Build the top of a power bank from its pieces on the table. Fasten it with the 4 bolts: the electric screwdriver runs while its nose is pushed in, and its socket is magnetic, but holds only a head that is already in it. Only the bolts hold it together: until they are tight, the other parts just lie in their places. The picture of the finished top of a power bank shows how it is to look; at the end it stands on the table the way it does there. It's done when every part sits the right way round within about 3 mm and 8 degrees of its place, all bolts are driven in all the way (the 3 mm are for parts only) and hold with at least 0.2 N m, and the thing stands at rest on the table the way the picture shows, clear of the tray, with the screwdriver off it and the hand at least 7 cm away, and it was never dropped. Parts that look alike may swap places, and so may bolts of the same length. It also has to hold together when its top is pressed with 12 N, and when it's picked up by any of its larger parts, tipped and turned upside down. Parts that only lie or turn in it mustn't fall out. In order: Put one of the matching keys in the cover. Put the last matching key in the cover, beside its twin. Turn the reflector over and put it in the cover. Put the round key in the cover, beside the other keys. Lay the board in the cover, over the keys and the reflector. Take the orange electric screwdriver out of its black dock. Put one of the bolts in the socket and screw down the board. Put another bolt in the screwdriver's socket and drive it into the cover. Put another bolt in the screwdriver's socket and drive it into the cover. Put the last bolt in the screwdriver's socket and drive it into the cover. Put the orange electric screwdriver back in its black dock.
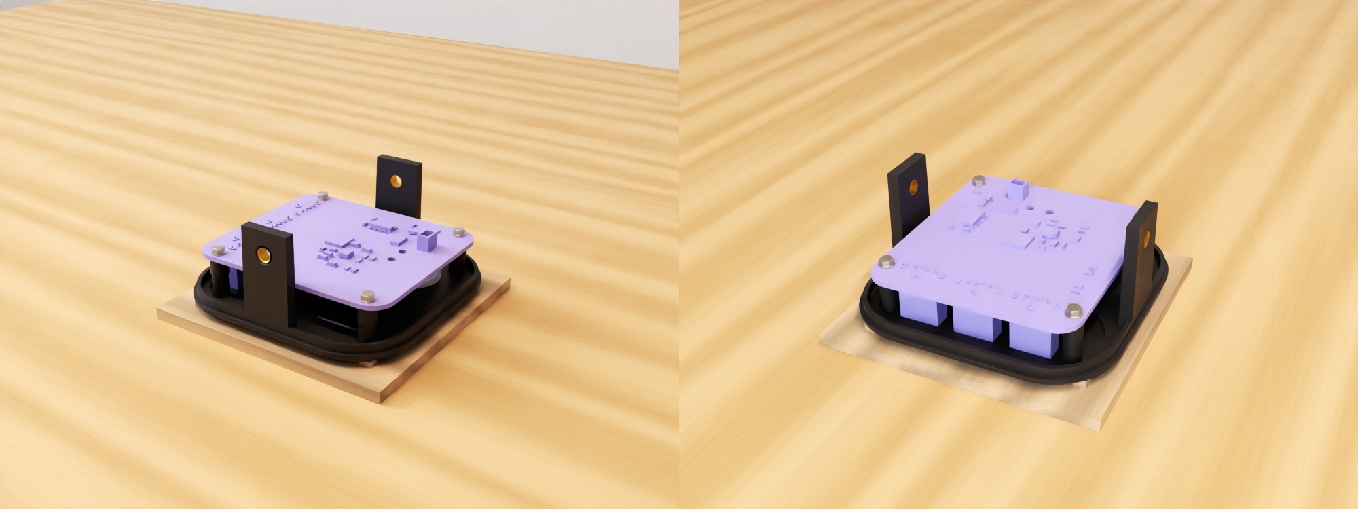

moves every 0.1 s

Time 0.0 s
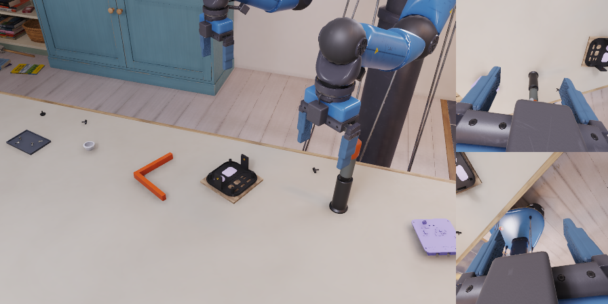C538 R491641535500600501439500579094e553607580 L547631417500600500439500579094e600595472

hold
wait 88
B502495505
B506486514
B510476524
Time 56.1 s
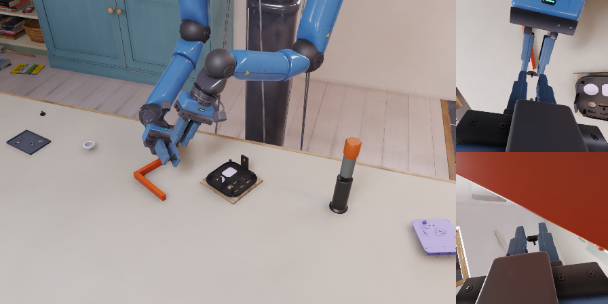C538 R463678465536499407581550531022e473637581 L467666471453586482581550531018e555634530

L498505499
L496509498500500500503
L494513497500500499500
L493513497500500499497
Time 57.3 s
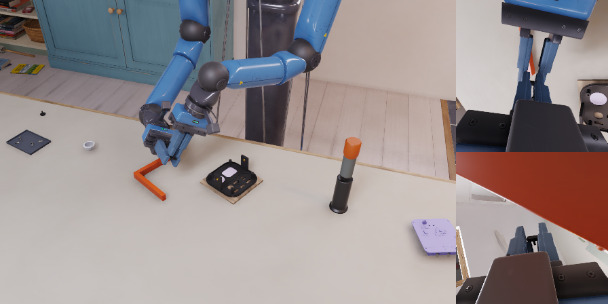C538 R463678465536499407581550531022e473637581 L464674469454587482581550531008e553633529

L500499500
L500499500500500500497
hold
hold
L500500500500500501504
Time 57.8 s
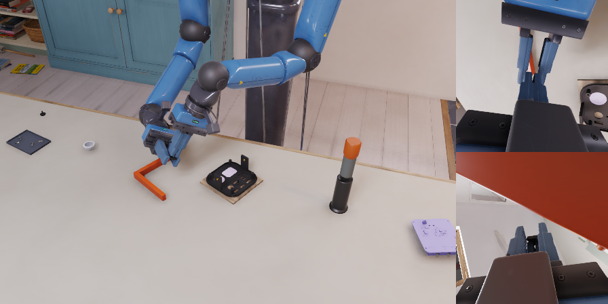C538 R463678465536499407581550531022e473637581 L464674469454587482581549531002e553633529

hold
L500499500
hold
hold
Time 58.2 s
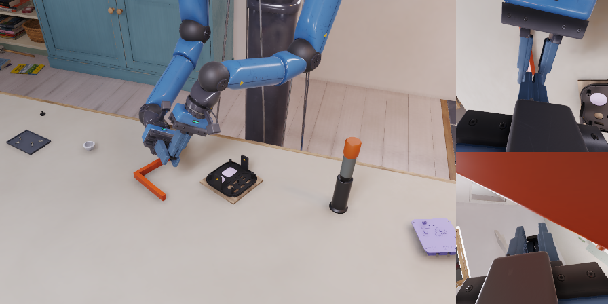C538 R463678465536499407581550531022e473637581 L464674469453587483581550531002e553633529

hold
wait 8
R500500500501499500511
hold
R500500500500500500500
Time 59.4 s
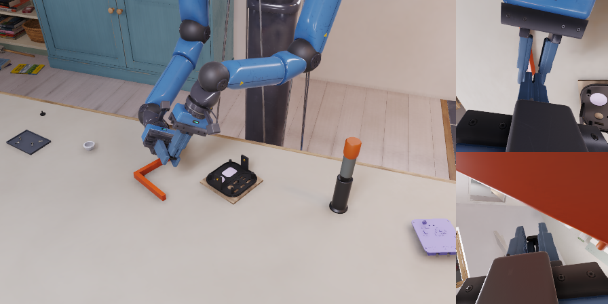C538 R463678465537500407581550532022e473637581 L464674469453587483581550531002e553633529

hold
R500499501
R499499504 L502498501
R497499507 L504495502500500499500
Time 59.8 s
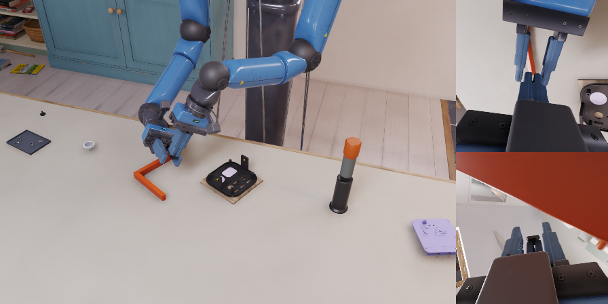C538 R463678466536500407581550532033e473637582 L464673469453587482581550531002e553633529

R495499512 L509491502501499498500
R494499517 L516491502502497497500
R495500516 L528496500505492493500
R496500511 L539502498509488488500
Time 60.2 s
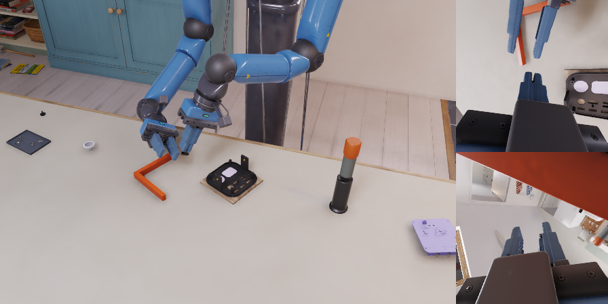C538 R460678472536500407581550532033e476637585 L474671470462591484581542540002e555634530

R498500505 L547509498511484484500
L551515498512481482500
L550518500512481482500
L546519501510482484500
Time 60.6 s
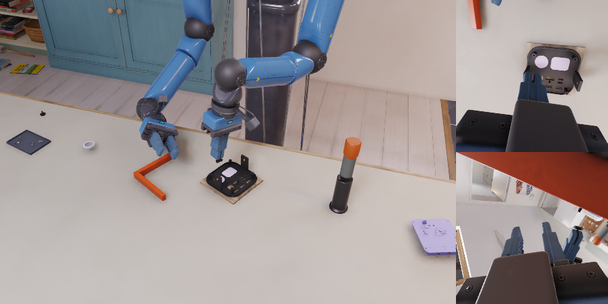C538 R460678473537500407581550532033e476637586 L495677469489599494574513566002e557634529

L536516503507486487500
L523511503505491491500
L512505502503495495500
hold
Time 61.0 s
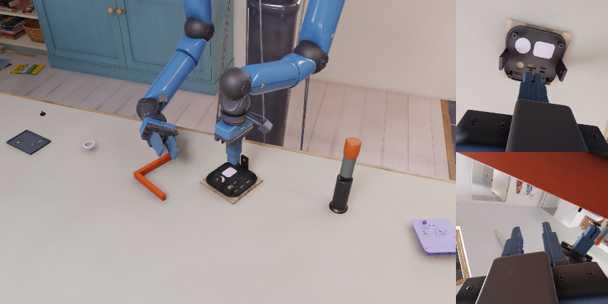C538 R460678473536500407581550532033e476637586 L504681470500600499566500575002e558634528

L500500500
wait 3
L500500500
L500503498501500500500
L499506497503500501500
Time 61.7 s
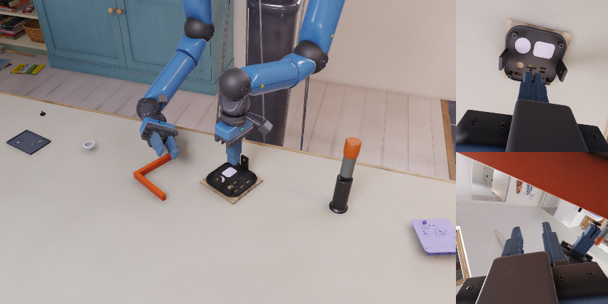C538 R460678473536500407581550532033e476637586 L504682470500600500566500575002e557634528

L499510498507500501500
L500514499511500501500
L500517501514500501500
L499516503515500501500
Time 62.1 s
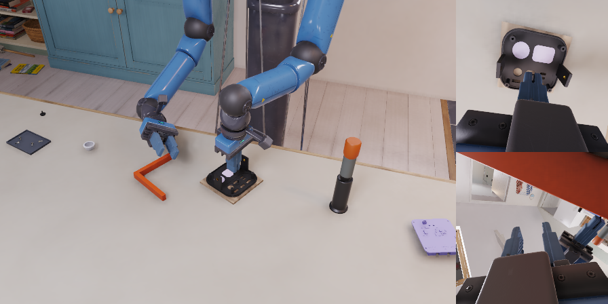C538 R460678473536500407581550532033e476637586 L503688469499599515566489575002e555632522

L500514503512500501500
L500512502507500500500
L500509501503500500500
L500505501
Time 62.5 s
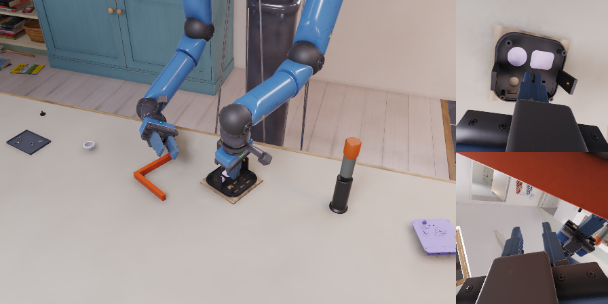C538 R460678473536500407581550532033e476637586 L503694470499596528566480573002e552630517

hold
hold
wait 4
L500500500
L500501500
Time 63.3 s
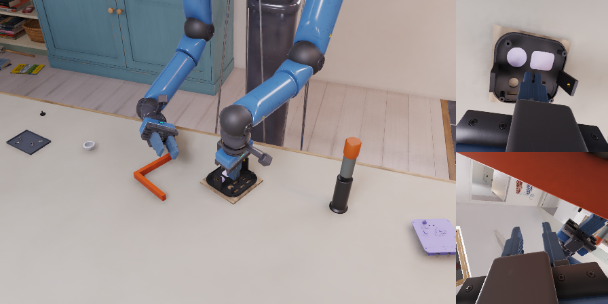C538 R460678473536500407581550532033e476637586 L503694470498596528566480573002e552630517

hold
L500502499
L501502499
L502501499
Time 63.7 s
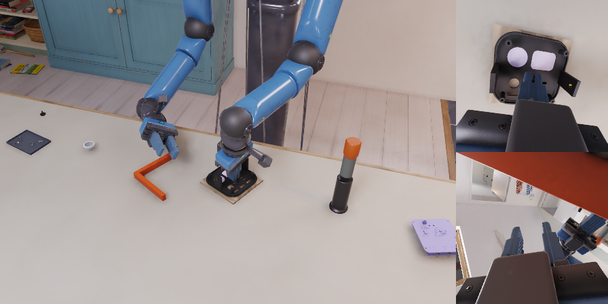C538 R460678473536500407581550532033e476637586 L503695470498596528566480573002e552630517

hold
L501500499
L500501499
L499501498
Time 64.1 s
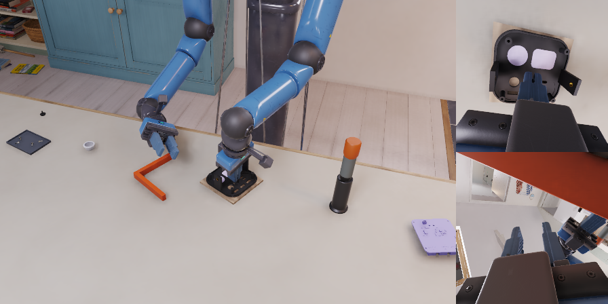C538 R460678473536500407581550532033e476637586 L504695470498596528566480572002e552630517

L499500498
L499500499499500500500
L499500499497500500500
L500501500495500500500
